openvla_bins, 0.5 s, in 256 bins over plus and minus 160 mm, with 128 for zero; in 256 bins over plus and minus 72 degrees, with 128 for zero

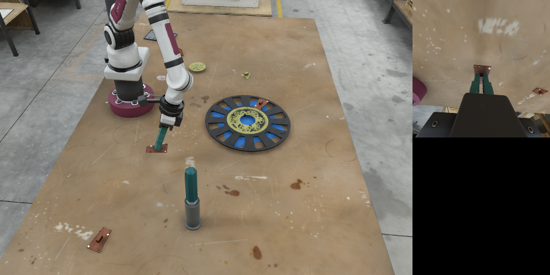R -149 21 1035, -32 72 61, 2 65 -76, 7. Camera 1563, 0 -72 -69

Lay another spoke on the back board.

187 91 132 125 187 164 0
